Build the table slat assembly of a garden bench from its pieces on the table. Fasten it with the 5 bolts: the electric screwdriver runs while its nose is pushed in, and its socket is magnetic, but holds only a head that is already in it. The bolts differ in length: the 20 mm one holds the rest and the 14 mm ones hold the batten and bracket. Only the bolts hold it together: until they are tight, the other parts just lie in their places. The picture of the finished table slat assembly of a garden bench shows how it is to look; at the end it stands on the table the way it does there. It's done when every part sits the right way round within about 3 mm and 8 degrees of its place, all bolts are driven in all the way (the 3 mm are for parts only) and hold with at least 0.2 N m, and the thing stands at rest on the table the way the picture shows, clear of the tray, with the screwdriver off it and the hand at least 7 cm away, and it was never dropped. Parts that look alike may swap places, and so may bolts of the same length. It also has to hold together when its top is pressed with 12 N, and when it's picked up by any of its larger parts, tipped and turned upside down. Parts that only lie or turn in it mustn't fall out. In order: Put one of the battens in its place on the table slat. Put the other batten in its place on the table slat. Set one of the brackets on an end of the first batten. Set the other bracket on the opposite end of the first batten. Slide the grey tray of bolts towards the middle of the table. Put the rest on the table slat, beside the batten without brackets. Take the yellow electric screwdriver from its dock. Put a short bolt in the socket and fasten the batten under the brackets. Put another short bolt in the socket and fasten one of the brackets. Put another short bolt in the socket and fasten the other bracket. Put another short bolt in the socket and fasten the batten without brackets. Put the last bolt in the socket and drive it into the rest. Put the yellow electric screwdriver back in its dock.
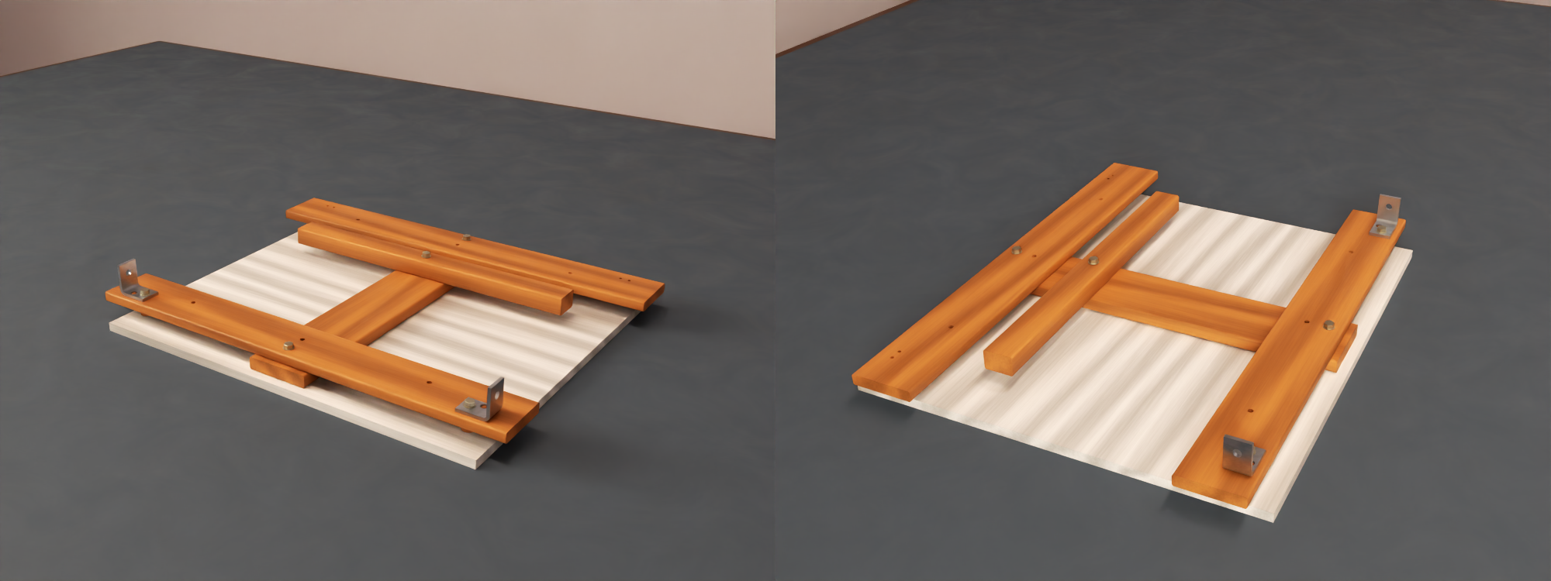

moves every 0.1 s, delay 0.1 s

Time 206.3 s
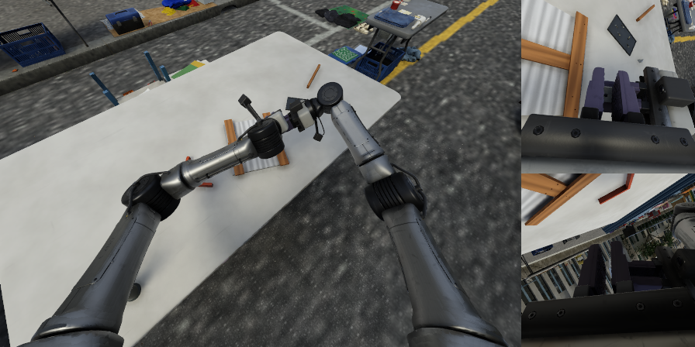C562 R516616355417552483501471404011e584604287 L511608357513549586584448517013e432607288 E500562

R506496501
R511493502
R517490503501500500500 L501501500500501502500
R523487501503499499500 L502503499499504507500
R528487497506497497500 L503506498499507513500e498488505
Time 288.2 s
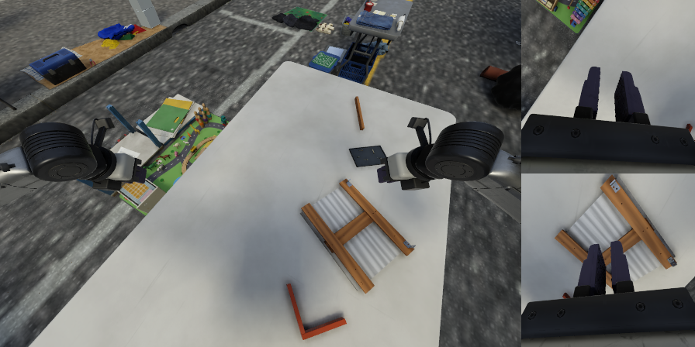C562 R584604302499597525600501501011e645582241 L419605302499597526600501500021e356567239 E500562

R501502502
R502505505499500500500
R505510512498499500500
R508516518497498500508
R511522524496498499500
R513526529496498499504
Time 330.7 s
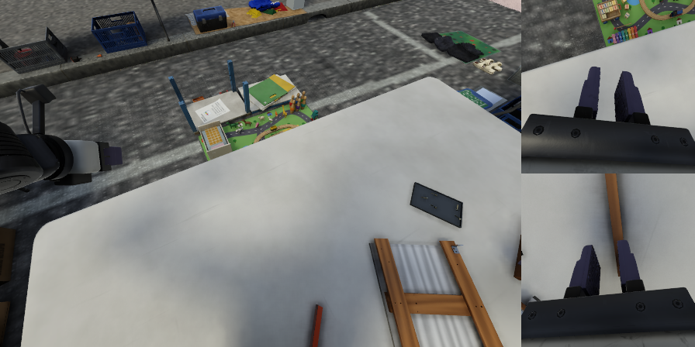C562 R682630251534585540577500436024e644532180 L419583303499582558600501500021e354564232 E500562

R471480536499492501500
R467481536500492501500
R465481535500492500500
R464480535500492500500
R463480534500492501500
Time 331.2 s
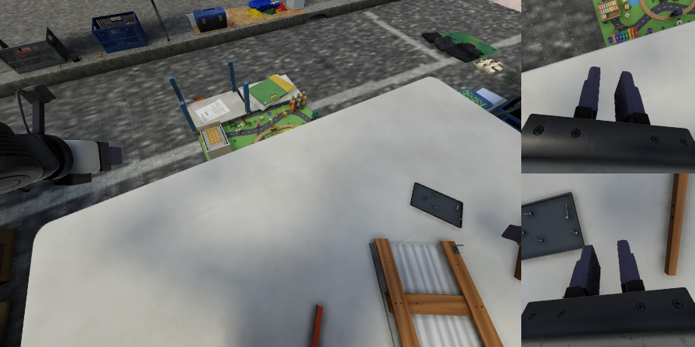C562 R666619269528586543585500447024e643528187 L419583303499582558600501500021e354564232 E500562

R462480533501492501500
R460481531501491500500
R458482528500491500500
R458481527500491500500
R457480526501491500500
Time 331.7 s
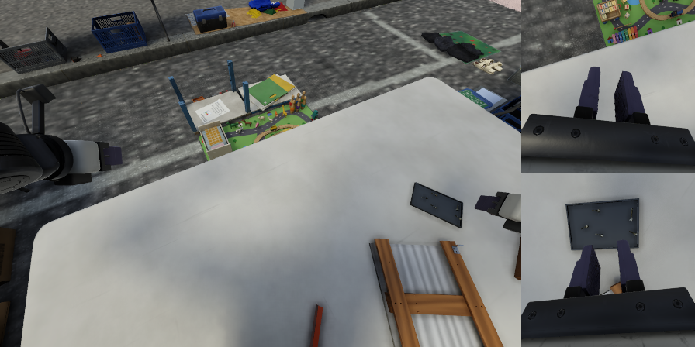C562 R643608287520586547592500461024e646531194 L419583303499582558600501500021e354564232 E500562

R455480523501491500500
R454480520501491501500
R454479519502491501500
R453479518502491500500
R454481515501491500500
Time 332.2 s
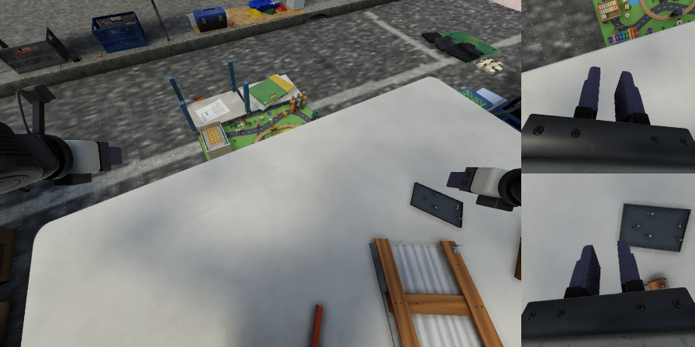C562 R620597298512585552597501477024e650541204 L419583303499582558600501500021e354564232 E500562

R455482512501491500500e500505528
R455481510502491500500
R452480510503491499500
R453482508503491499500
R458484505502491500500
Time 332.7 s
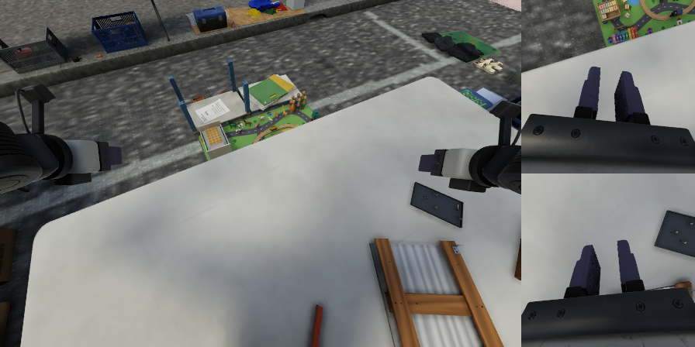C562 R599588303505584555600500490024e647535216 L419582303499582558600501500021e354564232 E500562

R469488503502493500500
R480491501501496500500
R489495501501498500500
hold
hold
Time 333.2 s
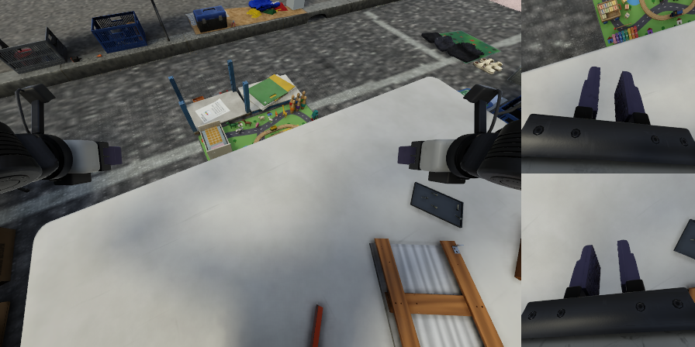C562 R584582305501582557600499500024e640523223 L419582303499582558600501500021e354564232 E500562

hold
hold
L501500500 B498498497
B490494487
B476489472
B462482456
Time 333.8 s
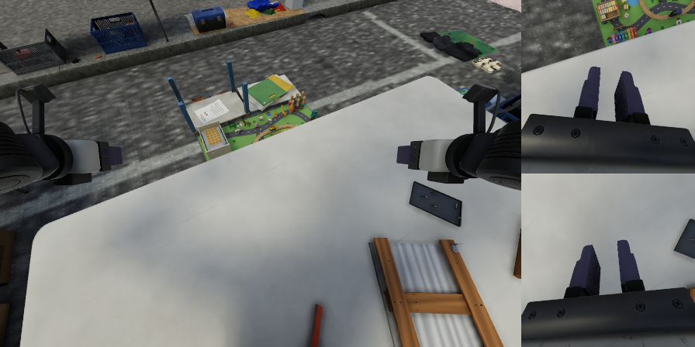C562 R584582305500582557600500500024e640523222 L419582304499581558600501500021e354564231 E500562

B453475444
B449470438
B450469438
B456470444
B466473454
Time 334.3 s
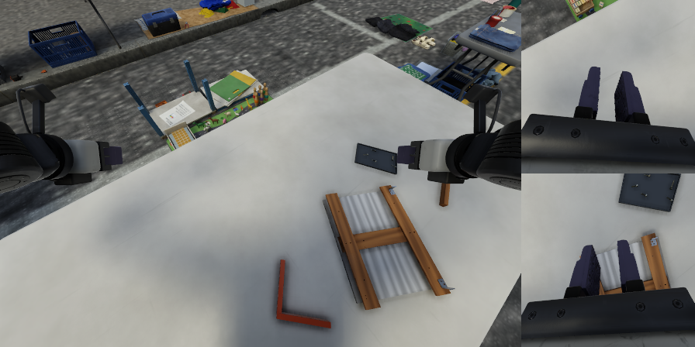C562 R584582305500582557600500500024e640523223 L419583303500582558600500500021e354564232 E500562

B478481468
B490491485
hold
hold
hold
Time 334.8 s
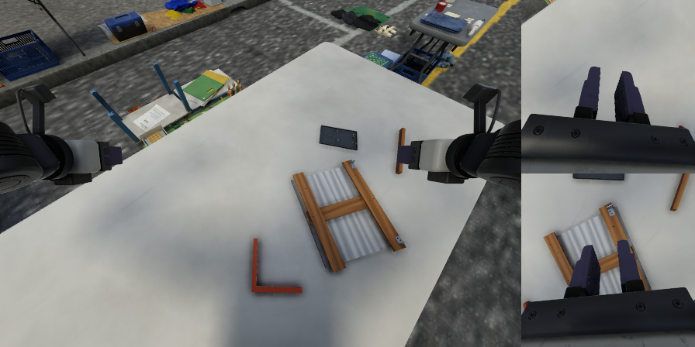C562 R584582305500582557600500500024e640523223 L419582303499582558600501501021e354564232 E500562

hold
hold
hold
hold
hold
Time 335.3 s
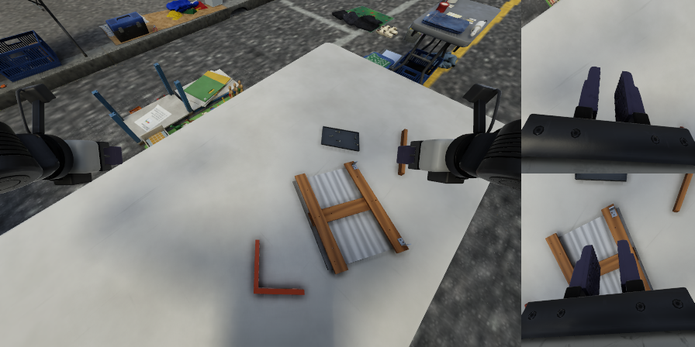C562 R584582305500582557600500500024e640523223 L419582303499582558600501500021e354564232 E500562

hold
hold
hold
hold
hold
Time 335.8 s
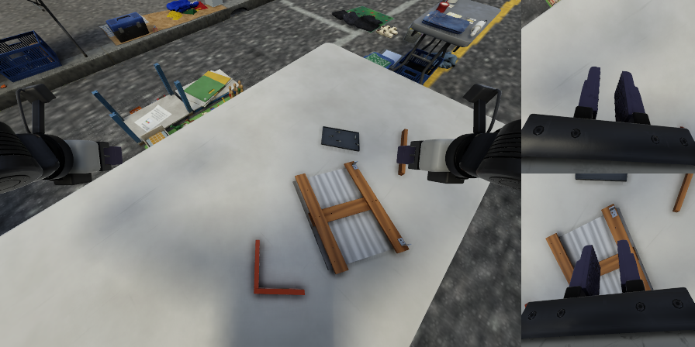C562 R584582305500582557600500500024e640523223 L419582303499582558600501500021e354564232 E500562

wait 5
R501500500
R504499501500501500500
R509497503501503500500
R515494505502504500500
R521492507502506501500
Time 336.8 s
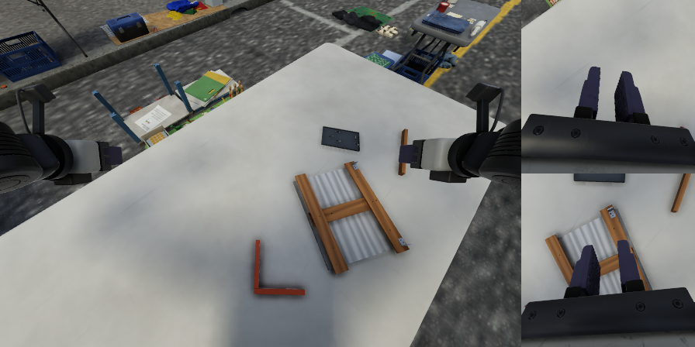C562 R586582305501582558600500498024e641524222 L419582303499582558600501500021e354564232 E500562

R528491507502508501500
R533491507502509501500
R538491507503510501500e509513485
R543491507503512502500
R547492506502513502500
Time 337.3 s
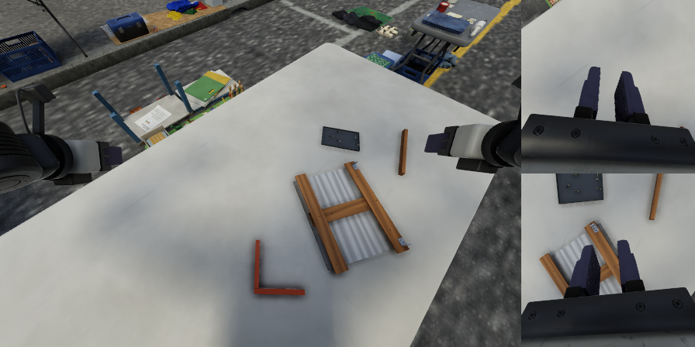C562 R601578309508579560599502485024e645530216 L419583303499582558600501500021e354564232 E500562

R550495504501513503500
R552497503501513504500
R553501501500513505500
R553506500499513506500
R551512500498513506500e508534494
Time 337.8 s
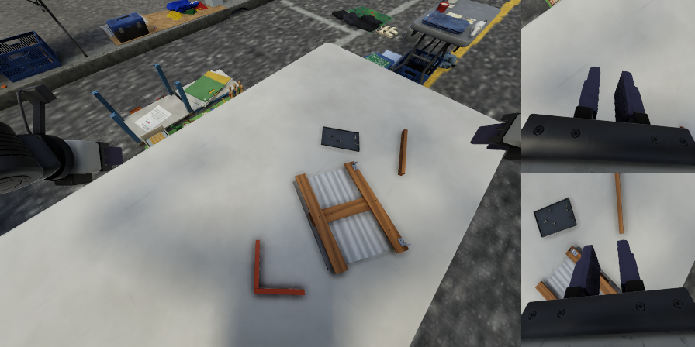C562 R626575311516579559592509463024e650543208 L419583303499582558600500500021e354564232 E500562

R547517500497512507500e507537499
R542522501496510508500e506538503
R537525503495509509500e504537508
R530529506494507509500e502537514
R523531509493505509500e500537519
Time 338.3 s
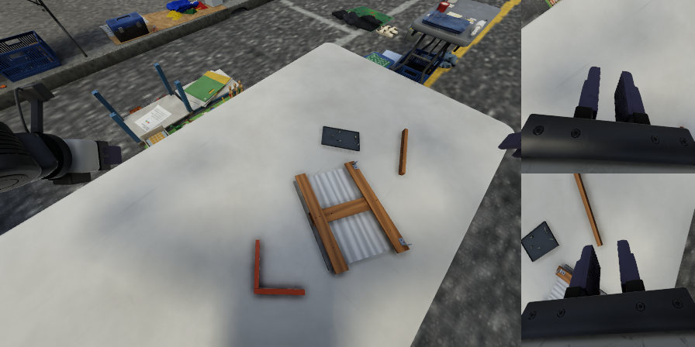C562 R650584312515585551582519445024e654560208 L419582303499582558600500500021e354564232 E500562

R515530513493503509500e498532524 Le500498500
R507531517492501508500e495528529
R501529520491499508500e493527534
R495523523491498507500e491521537 Le500499500
R490518525492497506500e489515538
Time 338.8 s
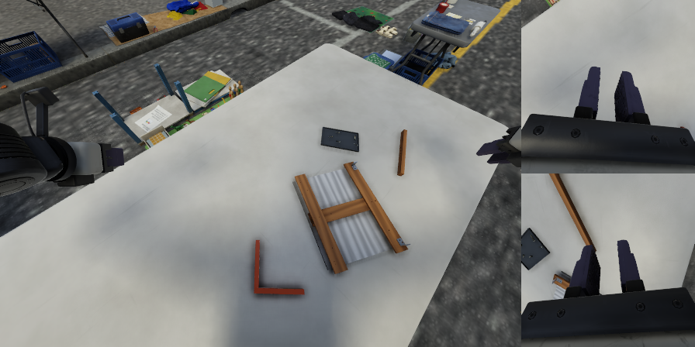C562 R657601319503592538576523439024e652578222 L419583303499582558600501500021e354565232 E500562

R486514526492495505500e487509539
R483509526492494504500e486504539
R481503526492494502500e485499539
R481497525493494501500e483495538
R480494525493493500500e482491536
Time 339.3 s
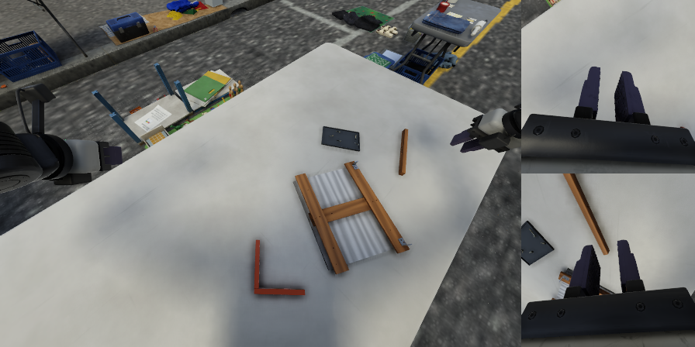C562 R649606332492597524579521443024e645581242 L419582303499582558600501500021e354564232 E500562

R479494524493493499500
R479493522493493498500e480488534
R480490521493493498500e480482531 Le500499500
R481490520494494497500
R483490517495494496500e480485526
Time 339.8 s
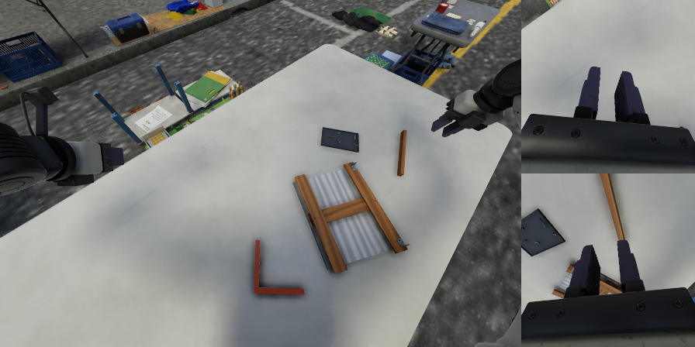C562 R638603345492599509587512452024e633574263 L419583303499582558600501500021e354564232 E500562

R485487515496495496500 Le500499500
R487489513496496496500e483483518
R489490510496497497500 Le500506501
R492486507498498497500e489483510
R495494505498498497500
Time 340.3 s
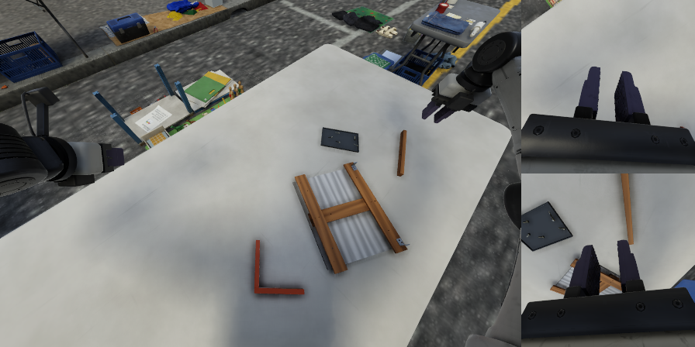C562 R631597352497600501591503458024e625568272 L419583303499582558600501500021e354565232 E500562

R497492503
hold
hold
hold
hold
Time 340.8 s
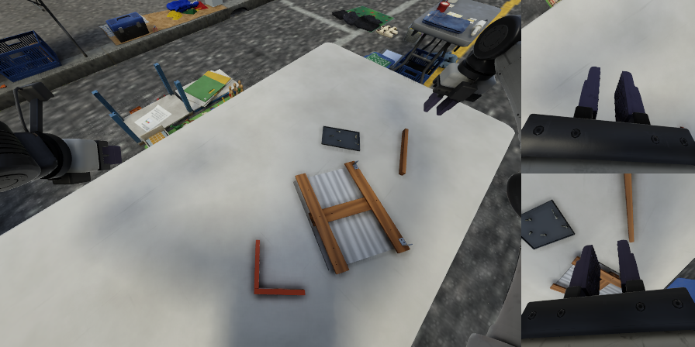C562 R629593353500600500591500459024e623564273 L419582303499582558600501500021e354564232 E500562

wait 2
R500501500500500500504
R500505500
R500512500500500500505
R500522500
R500531500500500500506
R499541500
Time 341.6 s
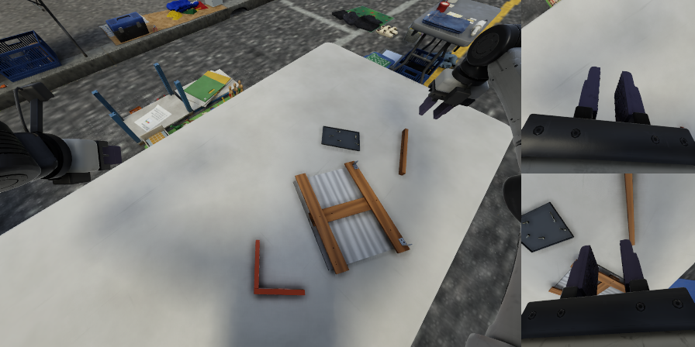C562 R629598353500600500591500459029e624567273 L419582303499582558600501500021e354564232 E500562

R499545500499500500503e502518497
R500543500 Le500497499
R501535500500500500500
R500524500
R500517499
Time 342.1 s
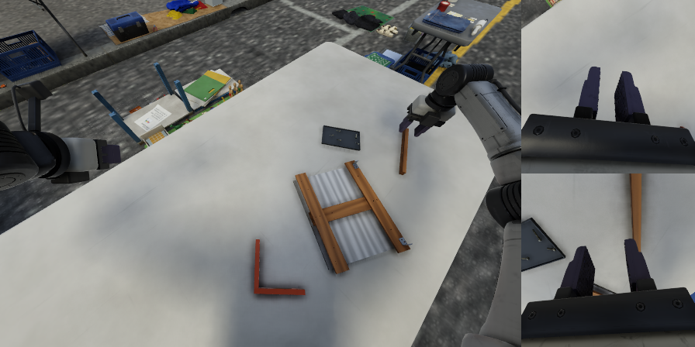C562 R629618353500600500591500459038e625575272 L419581303499581558600501500021e354563232 E500562

R500506500
R500502500500500500505
hold
hold
hold
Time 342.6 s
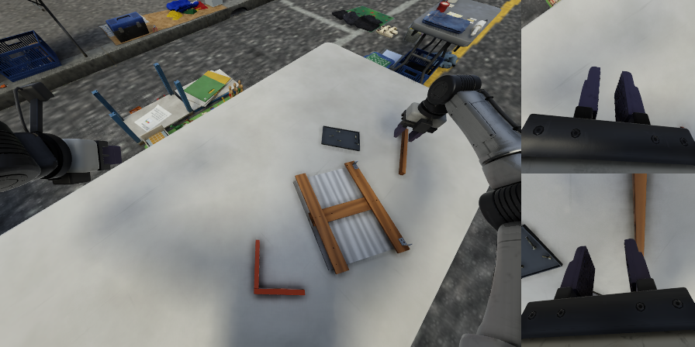C562 R629623353500600500591500459040e625577271 L419582303499582558600501500021e354563232 E500562

R500499500500500500497
hold
hold
R500500500500500500507
hold
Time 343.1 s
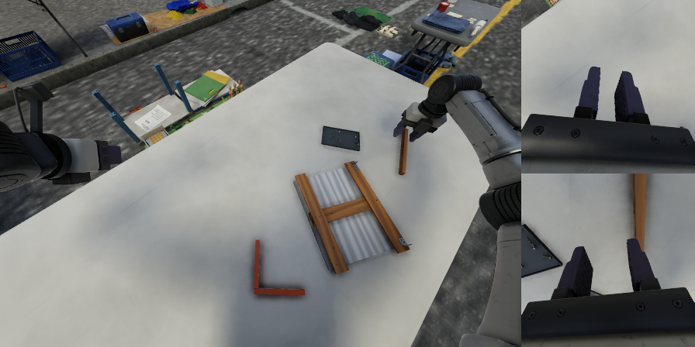C562 R629623353500600500591500459040e625577271 L419582303499582558600501500021e354563232 E500562

hold
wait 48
R500501498500500500503
R501503493
R502506485500500500497
R503510476
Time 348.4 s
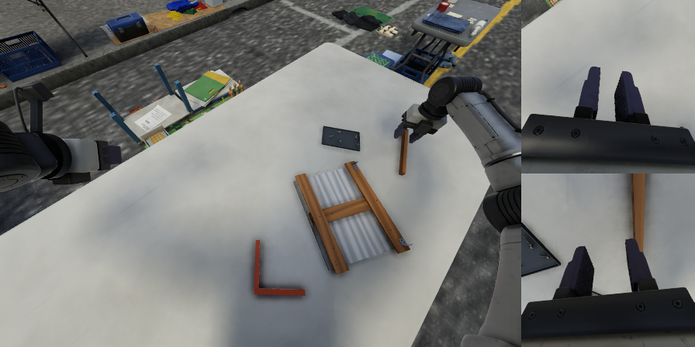C562 R629624351500600500591500459040e626577270 L419582303499582558600501500021e354563232 E500562

R504514468500500500493
R504517462
R504520463500499501488
R504521470
R503520480500500500496
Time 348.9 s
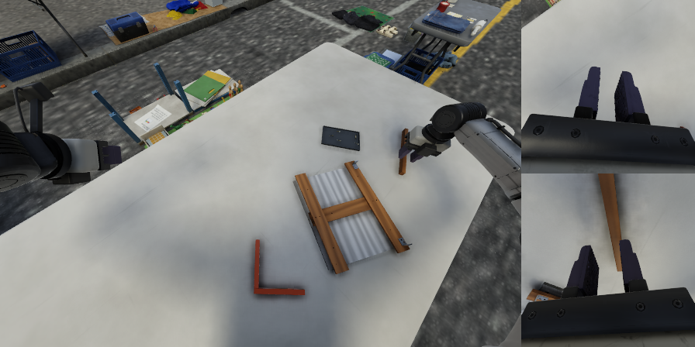C562 R632633333500600500592500460028e640581252 L419582303499582558600500500021e354563232 E500562

R501518490
R500514496
R500510499
R501506500
R500504500
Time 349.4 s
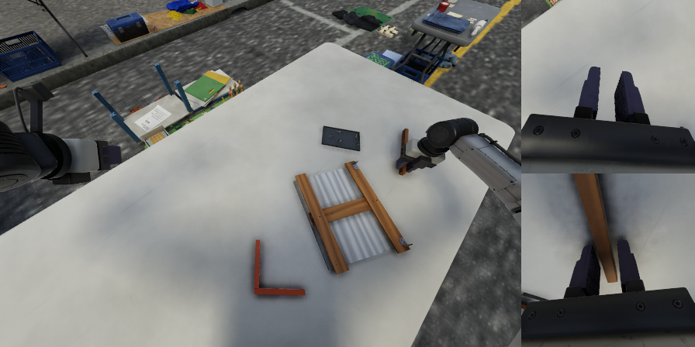C562 R632639330500600500592500460024e641583249 L419582303499582558600501500021e354563232 E500562

R500502500
hold
R500501500500500500476
hold
R500500500
hold
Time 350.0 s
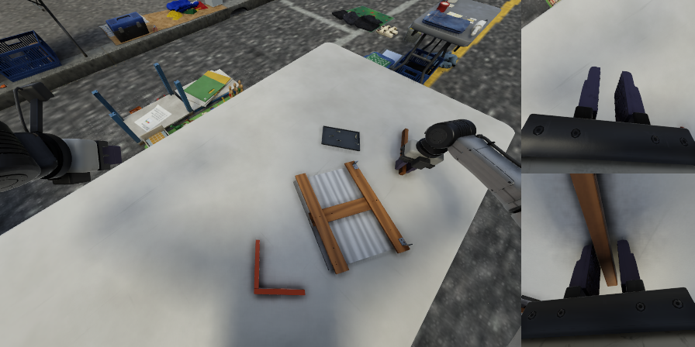C562 R632640330500600500592500460024e641583249 L419582303499582558600501500021e354563232 E500562

hold
hold
hold
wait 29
R500496500 L500496500
R500489500e500489500 L500489500e500489500
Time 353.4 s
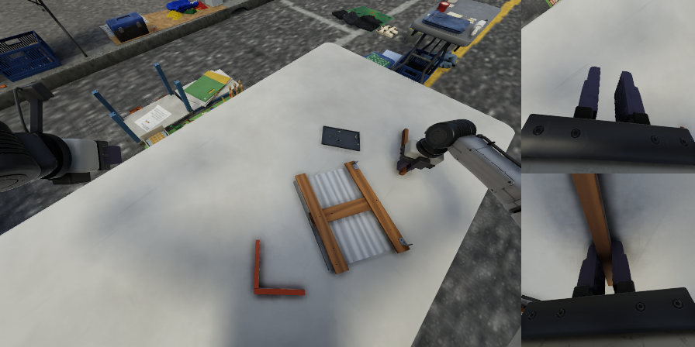C562 R632640330500600500592500460012e641583250 L419582303499582558600501500021e354563232 E500562

R500481500e500480500 L500481500e500479500
R500474501e499472500 L500474501e500472499
R500471501e499470500 L500472500e500470500
R500469500e499469500 L500470500e500469500
R500472500e499472499 L500472500e500472500
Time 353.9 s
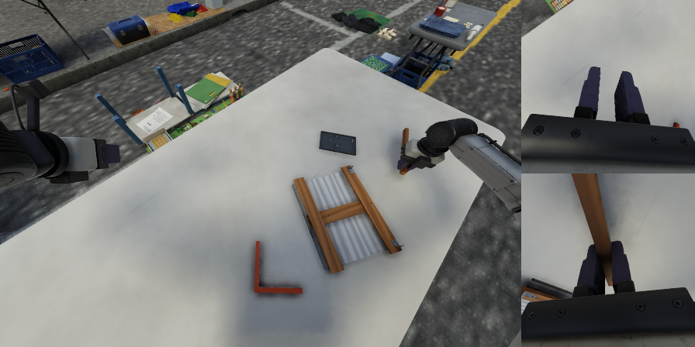C562 R632638330500600500592500460012e641580250 L419580303499582558600501500021e354560232 E500562

R500477500e499477499 L500477500e499477501
R500485500 L500484500
R500493500e499492499 Le499492500
hold
hold
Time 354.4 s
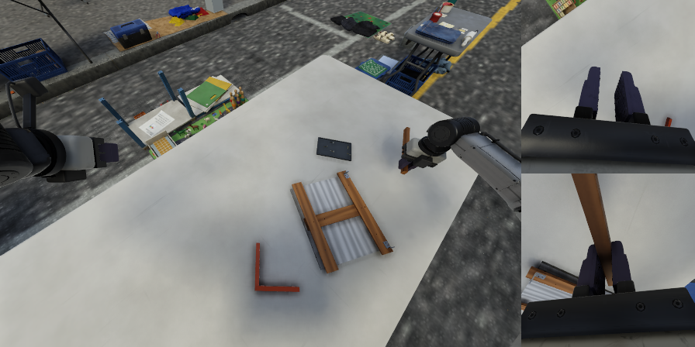C562 R632639330500600500592500460012e641582250 L419580303499582558600501500021e354562232 E500562

hold
hold
hold
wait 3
R498499499500497501500
R494498499500494502500
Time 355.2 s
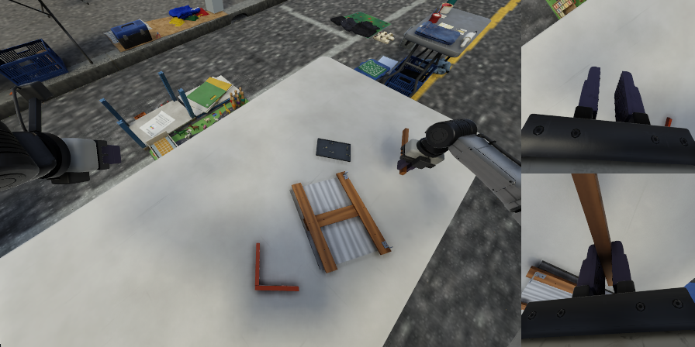C562 R632640330500600500592500460012e641583250 L419581303499582558600501500021e354563232 E500562

R487495499499487505500
R481493499498481507500
R475490498498474509500
R471489496498469511500
R469488496499467513500 L502500500
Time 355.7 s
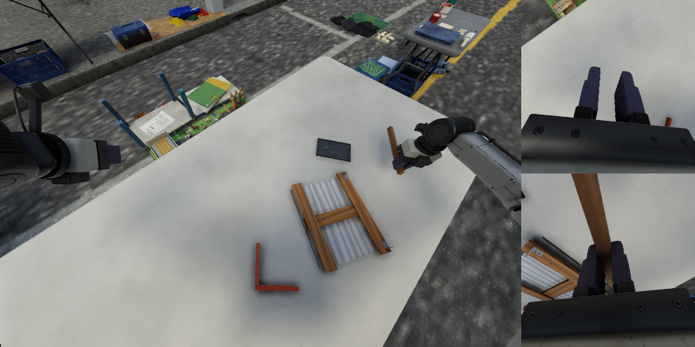C562 R624637329491600497599509486012e641583250 L419581303499582558600501500021e354563232 E500562

R468488496500467514500 L506500500499500499500
R467488497502467514500 L514500499498499498500
R467487497503467515500 L523500499496498497505
R468488496505468515500e496500507 L535499499495497496500
R468488496506468516500 L544499500493496495503
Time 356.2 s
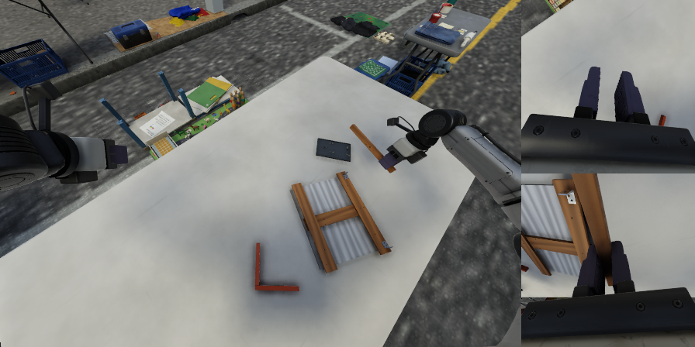C562 R606630327470594486581533548012e638584254 L426581303501584554600497502021e358561241 E500562

R468488496507468517500 L550500500492496495500
R468487497508469517500 L551501500492496495500
R468487497509470518500 L552501499492496495500e534488545
R468488496510471518500 L553500499491496494500
R468487497512472519500e493505507 L553499500491495494500
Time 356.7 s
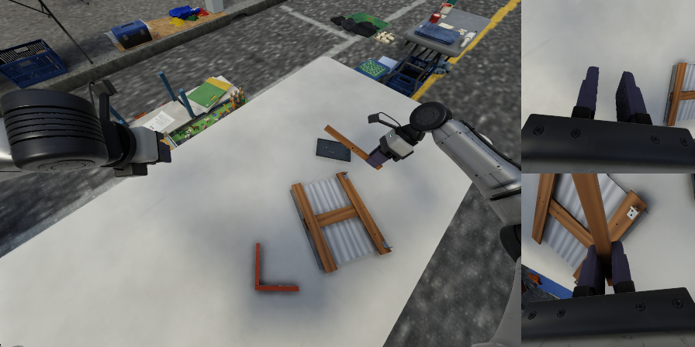C562 R591624325454586478536541584012e636586257 L449581303505590544599490510024e370556261 E500562

R467486497513472520500 L553500500492495495503
R468487497514473520500 L552501499492496495500
R469488496515474520500 L552501499491496495504
R469487496516475521500 L552500498491495495500
R469487496516476522500 L553500498492495495500
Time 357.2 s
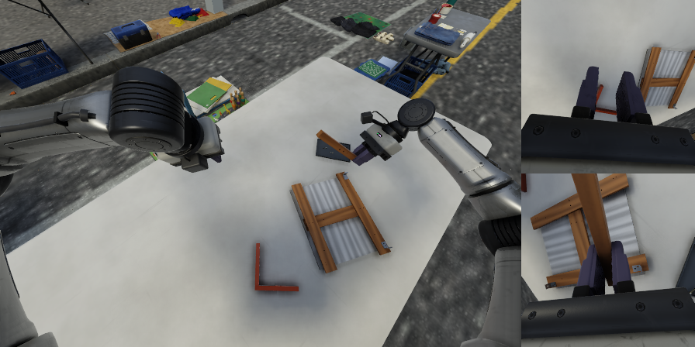C562 R573618323438572470474517595012e630592262 L479582303510595529596483522028e397553283 E500562

R469486497517478522500 L552499499492495495500
R468486496518479522500e490510507 L552499499491496495500e546496518
R469487496519480522500 L552499499491496496500
R469487496520481523500 L552499499492495496503
R469487497521482524500 L552500499492495496500
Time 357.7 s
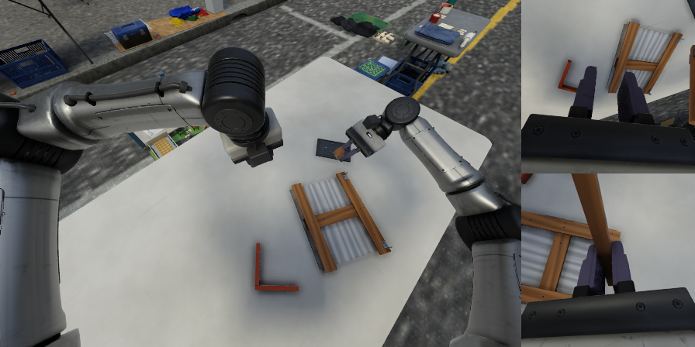C562 R558611322427557464443476579012e626596265 L504582302516598516593480532028e416552291 E500562

R468487496522483524500 L551500499491495496504
R468486496522485524500 L547500500492496496500
R469486497522486524500e484516507 L540500500494496497500
R469487497523487525500 L528500500496497498500
R470486497523489525500 L518499500497498498500
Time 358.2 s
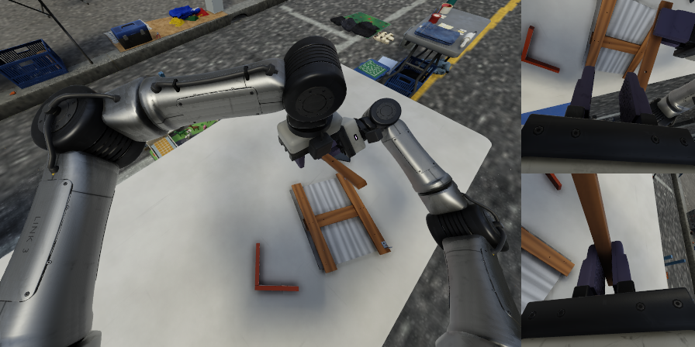C562 R542604320417539459445427541012e618605268 L529581302520598503588480542032e439553295 E500562

R472487497521491523500 L508499500
R476489498518493519500 L502500500
R483493499514495514500
R489495499509497509500
R495497499504499505500
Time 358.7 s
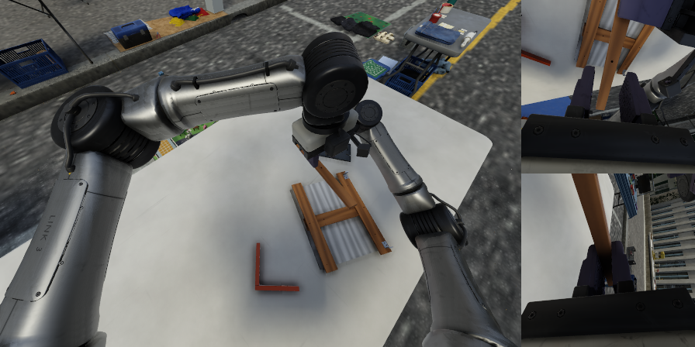C562 R528598319412521457475403503012e607614271 L534581302522598501587480544032e444553296 E500562

hold
R500500500
hold
hold
B499499496
B495496483
